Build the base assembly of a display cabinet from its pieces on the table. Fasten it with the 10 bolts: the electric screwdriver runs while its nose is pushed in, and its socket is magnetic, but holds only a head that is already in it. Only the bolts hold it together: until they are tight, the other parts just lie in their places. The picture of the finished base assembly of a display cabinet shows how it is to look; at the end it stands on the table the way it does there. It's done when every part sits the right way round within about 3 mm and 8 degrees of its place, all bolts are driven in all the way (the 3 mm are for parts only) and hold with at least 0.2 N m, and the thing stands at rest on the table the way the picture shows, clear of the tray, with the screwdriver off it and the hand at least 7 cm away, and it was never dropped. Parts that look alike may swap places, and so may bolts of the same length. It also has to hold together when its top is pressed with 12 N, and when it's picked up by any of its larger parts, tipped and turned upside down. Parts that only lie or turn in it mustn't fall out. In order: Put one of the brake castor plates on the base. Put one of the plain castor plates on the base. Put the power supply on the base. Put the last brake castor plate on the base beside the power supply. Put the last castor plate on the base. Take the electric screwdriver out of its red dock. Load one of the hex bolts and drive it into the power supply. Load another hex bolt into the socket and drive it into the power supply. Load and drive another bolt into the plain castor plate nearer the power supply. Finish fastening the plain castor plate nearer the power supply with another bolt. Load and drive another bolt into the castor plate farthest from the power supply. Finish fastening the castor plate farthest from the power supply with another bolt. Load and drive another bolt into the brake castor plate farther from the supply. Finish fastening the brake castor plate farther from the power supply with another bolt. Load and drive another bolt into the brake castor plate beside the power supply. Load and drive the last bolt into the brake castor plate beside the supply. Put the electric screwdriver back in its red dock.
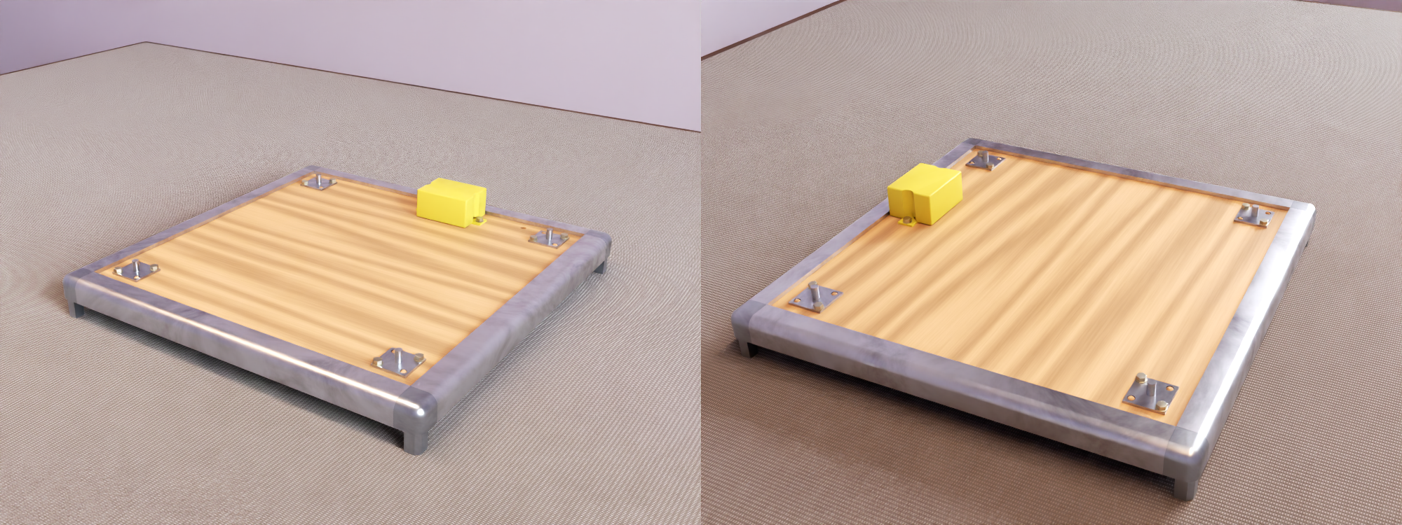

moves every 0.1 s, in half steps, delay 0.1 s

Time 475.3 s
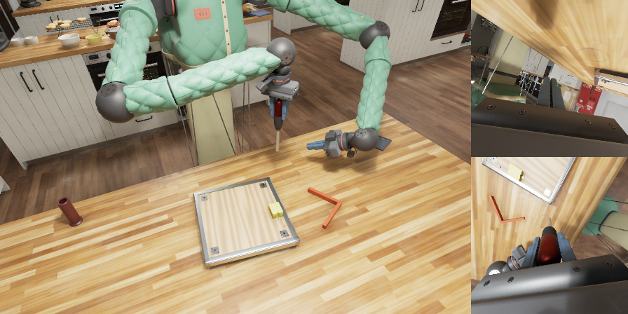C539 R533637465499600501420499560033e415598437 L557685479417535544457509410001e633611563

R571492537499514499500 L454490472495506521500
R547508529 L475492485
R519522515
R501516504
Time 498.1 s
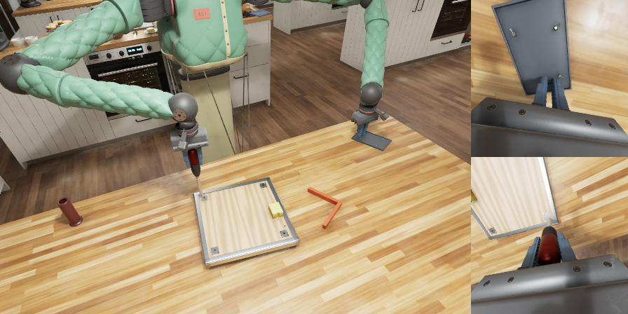C539 R456663433500600500402500479033e333582454 L633710527500600502408501461010e651580629

hold
hold
hold
R497496500
hold
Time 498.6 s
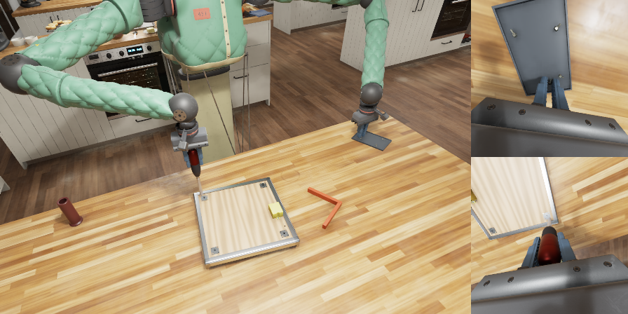C539 R456663433500600500402500479033e333582454 L633710527501600501408501461010e651580629

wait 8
L494498503
L494500503
hold
L497498503500500500497
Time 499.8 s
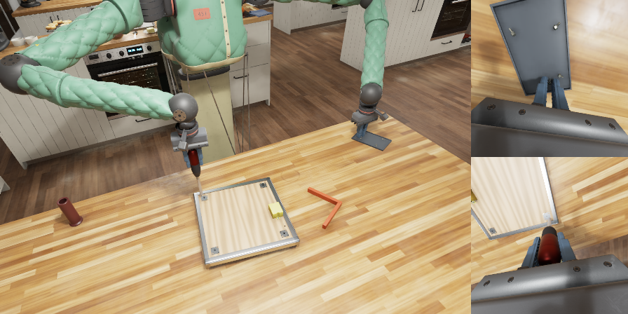C539 R456663434500600500402500479033e333582454 L633710527501600501408501461010e651580629

hold
L499498501500500500497
hold
hold
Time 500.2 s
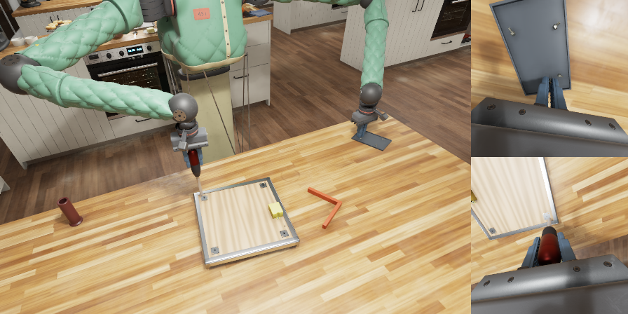C539 R456663434500600500402500479033e333582454 L633710527500600501408501461006e651580629

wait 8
L499494501
L497488503
L500486503
L510488504
L510496504
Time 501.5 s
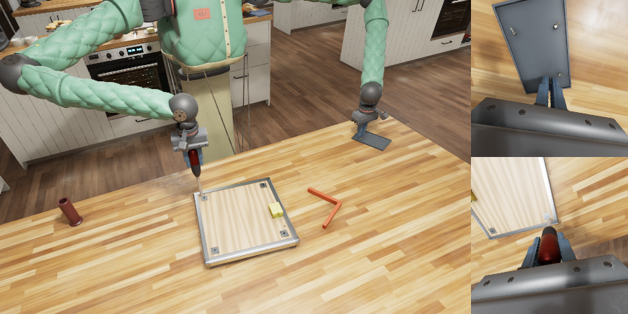C539 R456663433500600500402500479033e333582454 L633708528500600501408501461006e651579630

L506506503
L501508501
hold
hold
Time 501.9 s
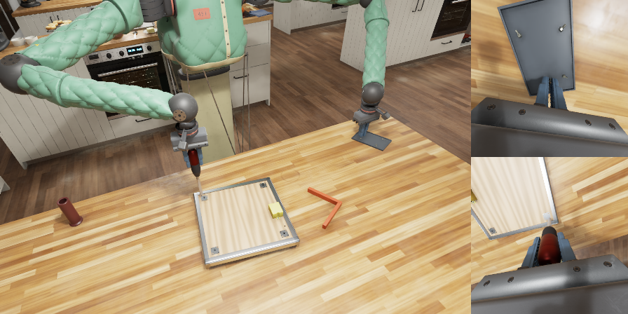C539 R456663433500600500402500479033e333582454 L635710528500600501408501461006e651580630

hold
hold
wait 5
L496496501499500499506
hold
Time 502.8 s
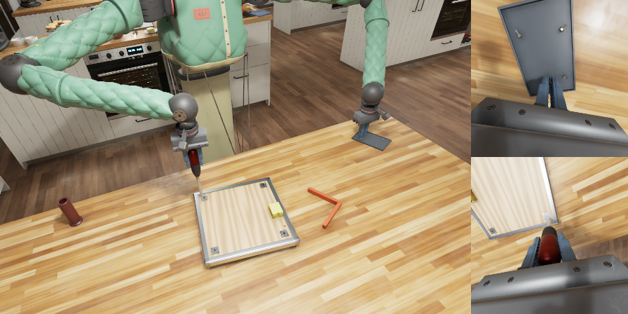C539 R456663433500600500402500479033e333582454 L635710528501600501408501461006e651580630

L499496501500500500500
hold
L499494501
L497490500
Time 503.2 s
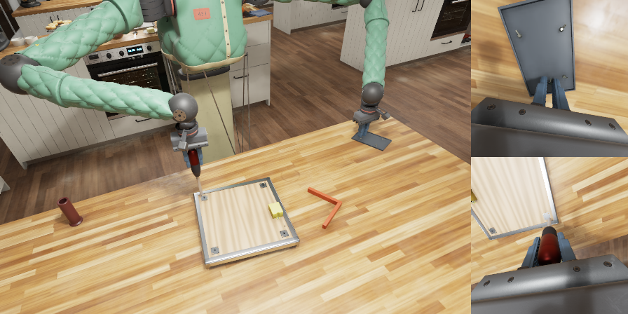C539 R456663433500600500402500479033e333582454 L635710528500600501408501461012e651580630

L497480500
L499466496500500500503
L502460493
L505460487
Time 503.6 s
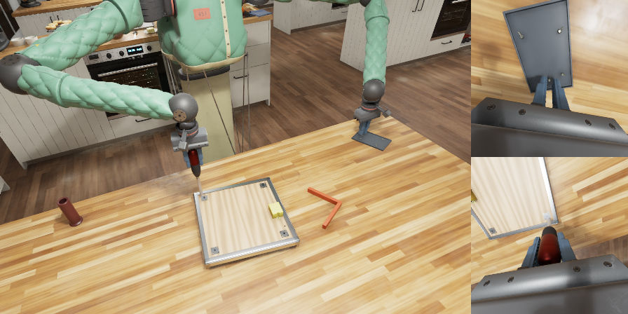C539 R456663434500600500402500479033e333582454 L635704527500600501408501461015e651578632

L505468485500500500495
L502482490
hold
hold
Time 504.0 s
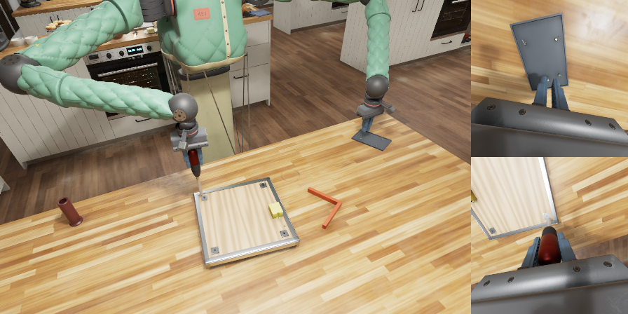C539 R456663433500600500402500479033e333582454 L636700525500600501408501461010e651577632

hold
hold
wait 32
L497510500e502506479
L497532500
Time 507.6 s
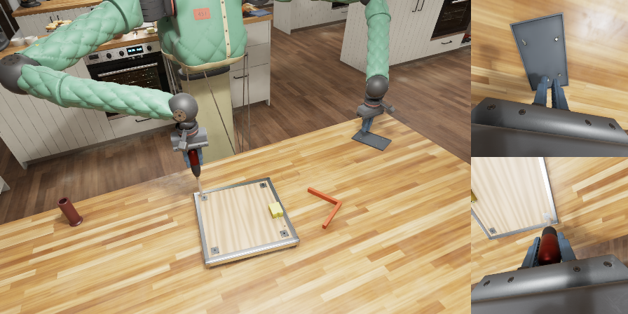C539 R456663434500600500402500479033e333582454 L636701525500600501408501461010e651577631

L497540500
L497538503
L499522501
L499506501
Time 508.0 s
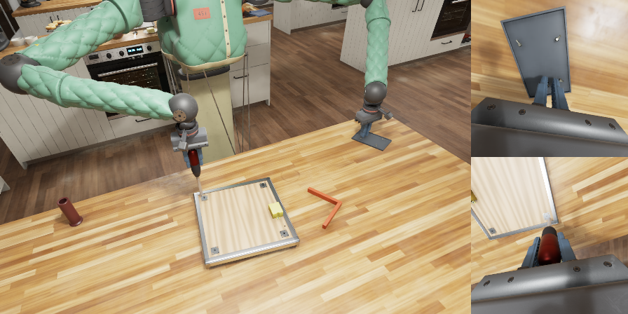C539 R456663433500600500402500479033e333582454 L636709525500600502408501461010e651580628

hold
hold
hold
hold
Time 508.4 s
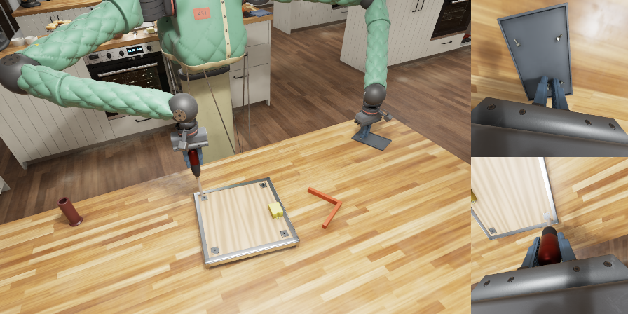C539 R456663434500600500402500479033e333581454 L636710525500600501408501461010e651580628

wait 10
L497498503
hold
hold
L499498501500498500497
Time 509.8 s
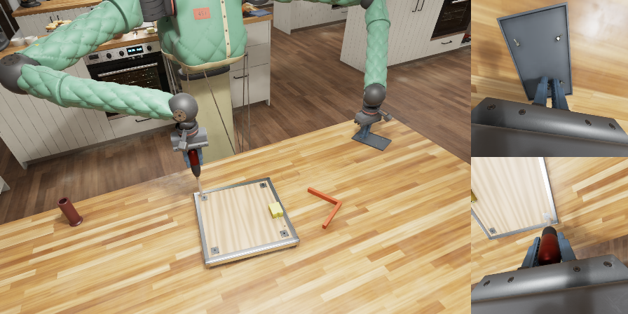C539 R456663434500600500402500479033e333581454 L636710525500600501408501461010e651580628

hold
L497496500499500499508
L497496500499500499497
hold
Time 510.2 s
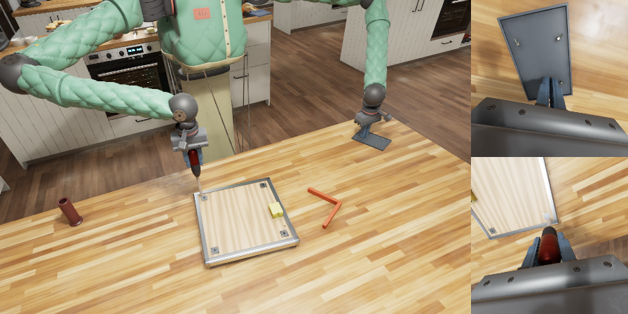C539 R456663433500600500402500479033e333581454 L636710525501600501408501460008e651580628

L499496501500500500497
hold
hold
hold
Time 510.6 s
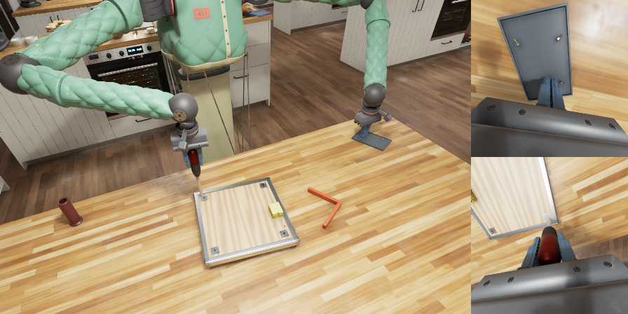C539 R456663434500600500402500479033e333581454 L636710525500600501408501460002e651580628

hold
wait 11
L499498501501500499497
L499490501
L499478501500500500500
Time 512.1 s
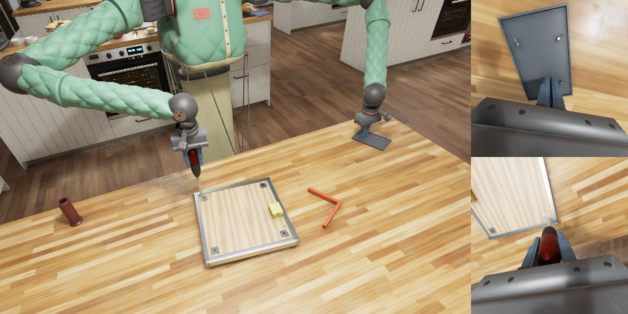C539 R456663434500600500402500479033e333581454 L636710525501600501408501460002e651580628

L499466499
L500458500
L499466501
L496482501
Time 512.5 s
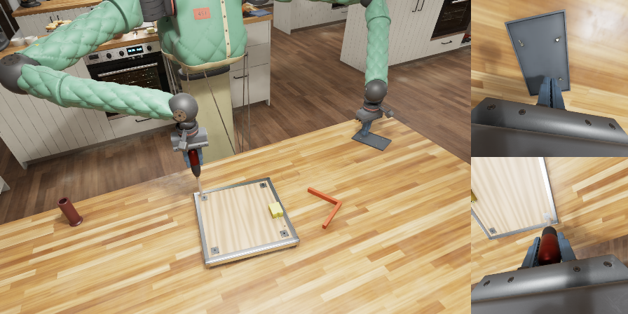C539 R456663434500600500402500479033e333581454 L636703525501600501408501460001e651578631

hold
hold
hold
hold
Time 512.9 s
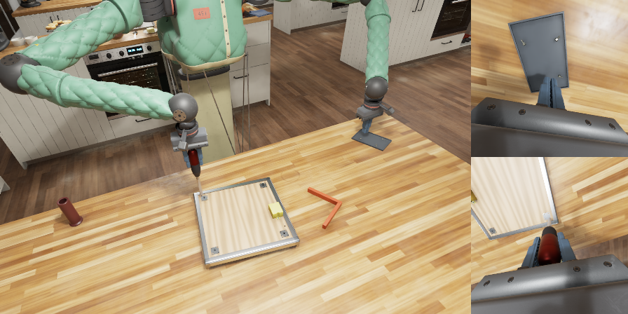C539 R456663433500600500402500479033e333582454 L636702525501600501408501460001e651578631

hold
hold
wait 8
R497500500
R496504498
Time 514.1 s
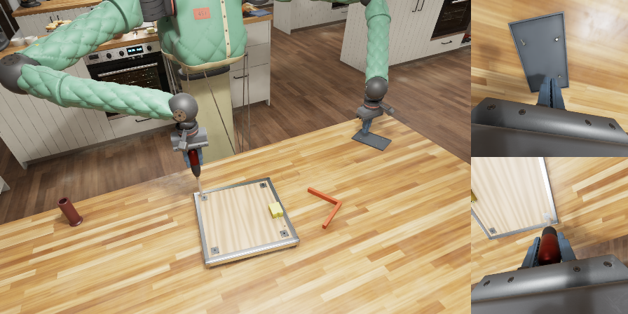C539 R456663433500600500402500479033e333582454 L636702525501600501408501460001e651578631

hold
R497500500
R499500501499500501500
hold
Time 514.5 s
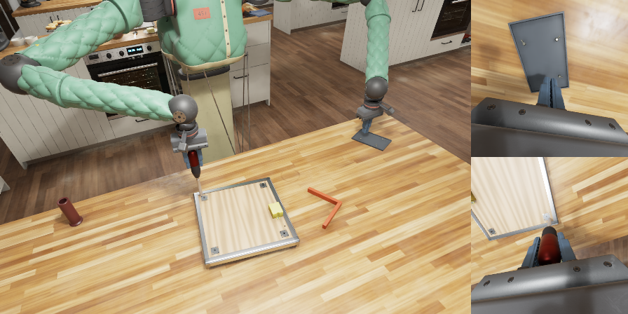C539 R455664433500600500402500479033e333582454 L636702525501600501408501460001e651578631

R499498501
R499498501
R497498503
R496496504
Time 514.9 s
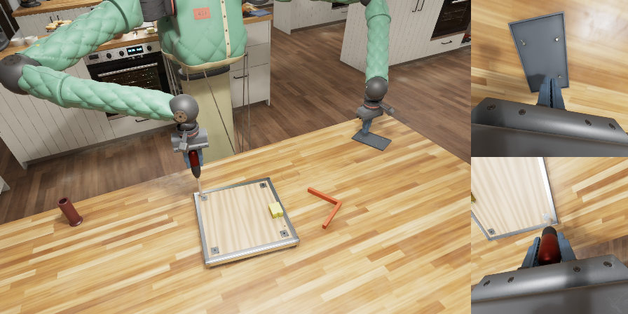C539 R456664433499600500402499479033e334582454 L636702525501600501408501460001e651578631

L499496501
R496498501
R494498500
hold
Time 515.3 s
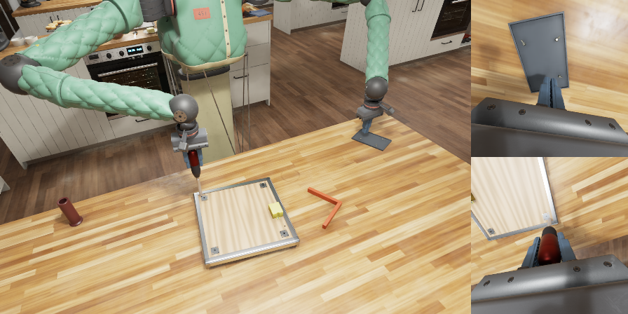C539 R455664433500600500402500479033e333582454 L636702525501600501408501460001e651578631

R496496498
R497498497
R499498499
R499498501
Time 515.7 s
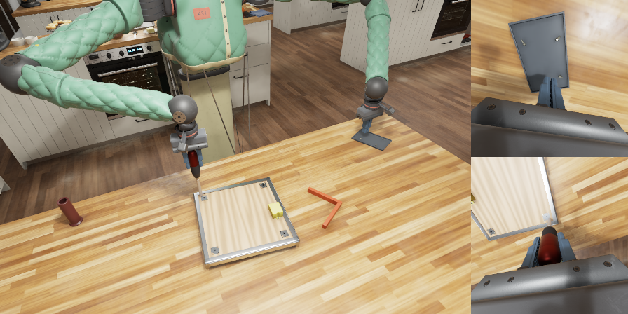C539 R455664433500600501402500479033e333582454 L636702525501600501408501460001e651578631

R499498501
R499498501
hold
hold
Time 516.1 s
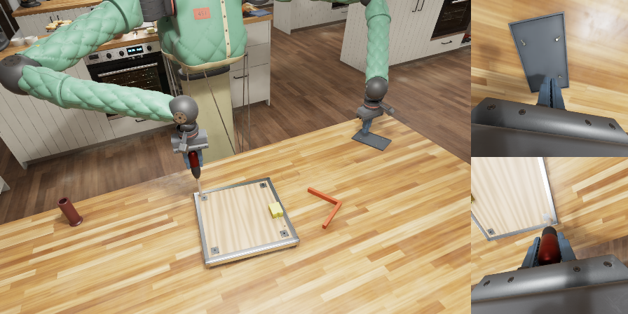C539 R455664433500600500402500479033e333582454 L636702525501600501408501460001e651578631

hold
hold
hold
Re500576520
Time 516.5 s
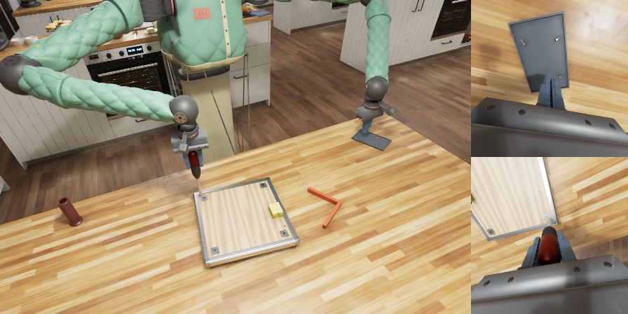C539 R455664433500600500402500479033e333582454 L636702525501600501408501460001e651578631

hold
hold
hold
hold
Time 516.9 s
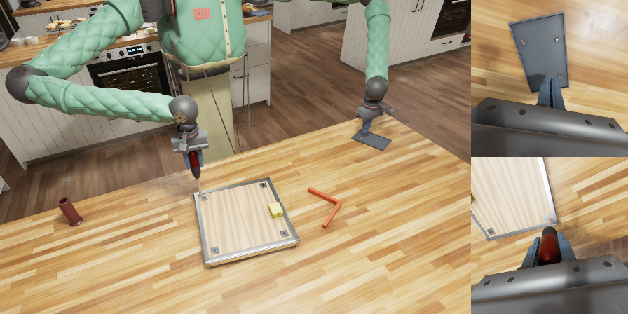C539 R455664433500600500402500479033e332591457 L636702525501600501408501460001e651578631

hold
hold
hold
hold
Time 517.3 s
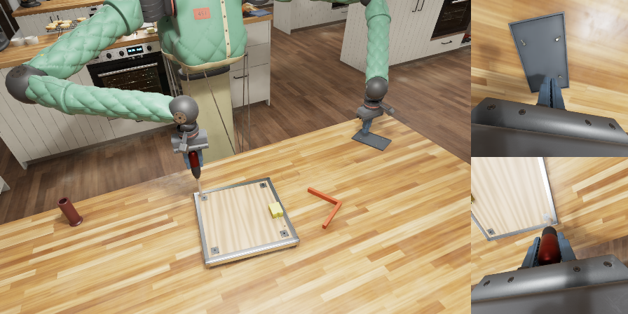C539 R456664433499600500402500479033e332591457 L636702525501600501408501460001e651578631

hold
R497498503
R497502503
R499504501
R499506501
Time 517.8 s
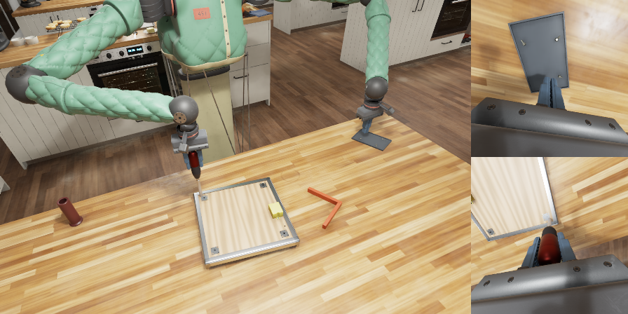C539 R455665433500600500402500479033e333592457 L636702525501600501408501460001e651578631

R497508503
hold
hold
hold
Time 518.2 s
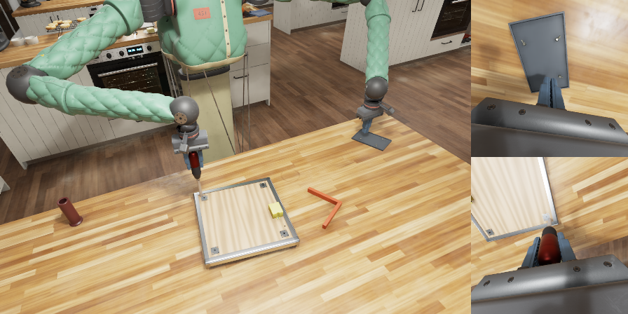C539 R456665434499600500402499479033e333592457 L636702525501600501408501460001e651578630

R496504501
hold
hold
R497506503
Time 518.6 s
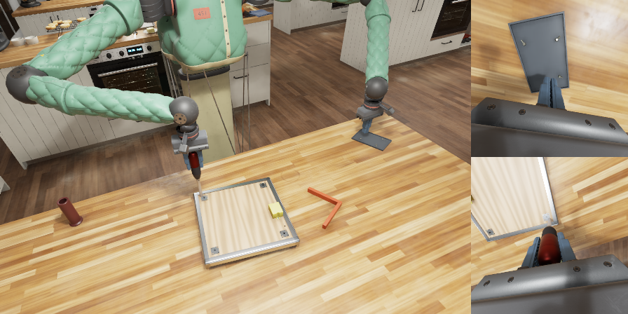C539 R455665433500600500402500479032e332592457 L636702525501600501408501460001e651578630

hold
hold
hold
hold
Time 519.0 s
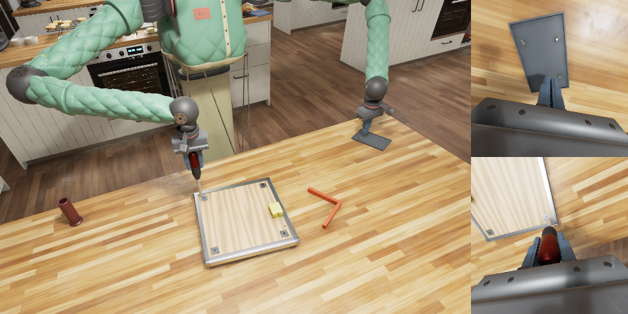C539 R455666433500600499402499479032e332592457 L636702525501600501408501460001e651578630

hold
R496504501
hold
hold
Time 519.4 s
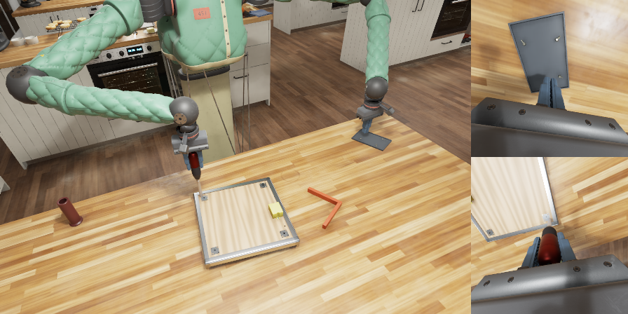C539 R455666433500600500402500479032e332592457 L636702525501600501408501460001e651578630

R497506503
hold
R497504503
hold
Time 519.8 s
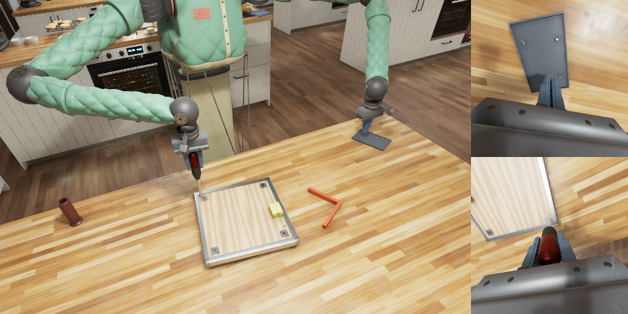C539 R455666434499600499402499479032e332592457 L636702525501600501408501460001e651578630

hold
hold
R496506501
hold
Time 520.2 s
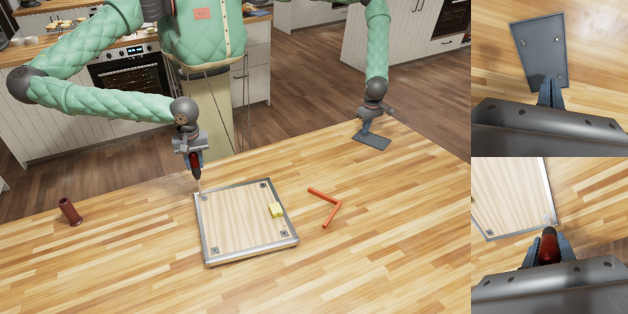C539 R455666433500600499402499479032e332592457 L636702525501600501408501460001e651578630

hold
hold
R497504503
hold
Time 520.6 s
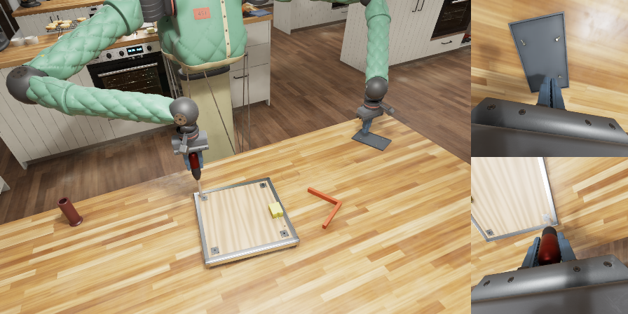C539 R455666433500600500402500479032e332592457 L636702525501600501408501460001e651578630

hold
R497506503
hold
hold
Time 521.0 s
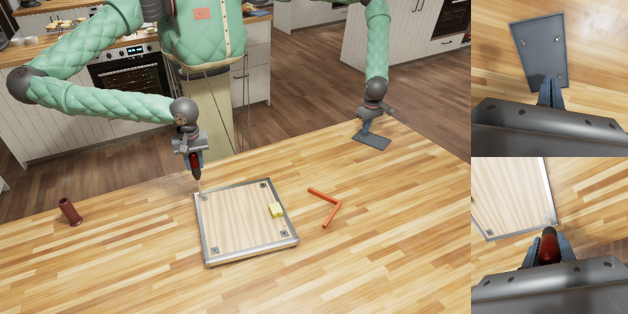C539 R455666433500600499402499479032e333592457 L636702525501600501408501460001e651578630

hold
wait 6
Re506584527
hold
R494508503501500499500
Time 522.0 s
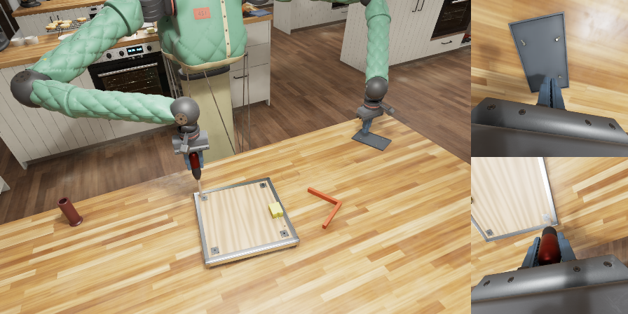C539 R456666434499600499402498479032e333601460 L636702525501600501408501460001e651578630

hold
hold
hold
hold
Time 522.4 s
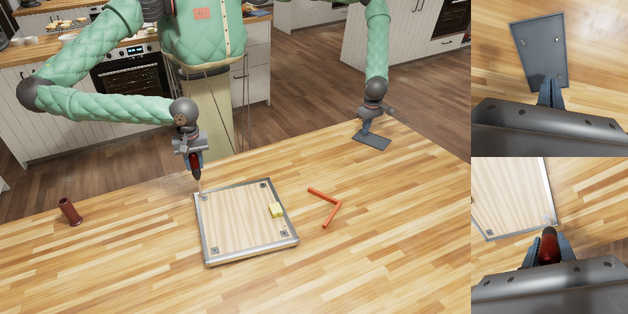C539 R455666433500600500402500479032e332602461 L636702525501600501408501460001e651578630

hold
hold
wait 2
R497500503
R499492501
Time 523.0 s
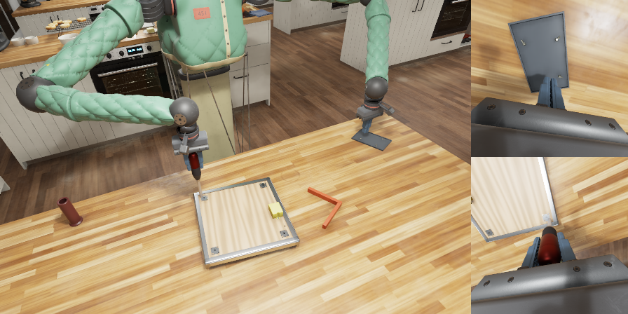C539 R455666433500600500402499479032e332602461 L636702525501600501408501460001e651578630

R497488500
R497486500
R497484503
hold
